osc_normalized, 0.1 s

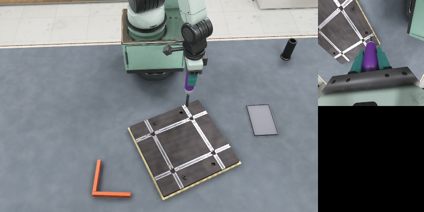R 266 121 210, 0 0 -100, -100 -4 0, 34. Camera 1001 -31 1071, -58 3 -81, 5 100 0

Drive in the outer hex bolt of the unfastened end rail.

[-0.004, 0.000, -0.004, 0.000, 0.000, 0.000, 0.48]
